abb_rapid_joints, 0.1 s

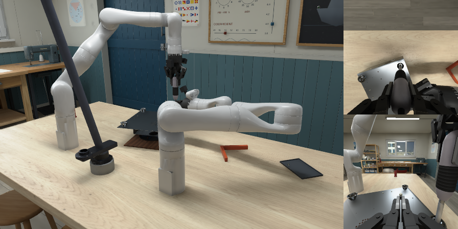R joints -46 95 -79 119 5 16 97, 429 -33 192, 0 100 -10, 100 0 0, 2. L joints 23 40 -30 56 19 88 -48, 517 -8 290, 0 0 -100, 0 -100 0, 31. Camera -679 -907 599, 75 58 -31, 61 -79 -2
T_ROB_R: MoveAbsJ [-46.3,95.3,-78.8,119.2,5.4,16.1,96.6], vmax, fine, tool0;
T_ROB_R: g_MoveTo 2.1;
T_ROB_L: MoveAbsJ [23.3,40.3,-29.9,55.9,18.8,87.8,-47.7], vmax, fine, tool0;
T_ROB_L: g_MoveTo 31.1;

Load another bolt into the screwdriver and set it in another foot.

T_ROB_R: MoveAbsJ [-45.0,96.5,-78.8,119.1,5.8,14.5,97.0], vmax, fine, tool0;
T_ROB_R: g_MoveTo 1.0;
T_ROB_L: MoveAbsJ [23.2,40.4,-29.8,56.7,18.9,86.9,-47.8], vmax, fine, tool0;
T_ROB_L: g_MoveTo 21.3;
